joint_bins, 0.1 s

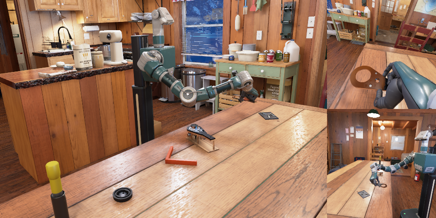R joints 55 8 -36 66 72 -82 -15, 597 91 85, -35 26 -90, 54 84 3, 23, tips 16 21 107, 17 73 108, 7 45 63, -10 43 56, -22 41 51. Torso joints 605. Base. Camera 935 -1529 558, -47 83 -30, 88 48 -4

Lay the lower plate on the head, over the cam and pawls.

128 128 128 128 128 128 128 21 128 128 128 128 128 128 128 128 128 128 128 128 128 128 128 128 126 109 128
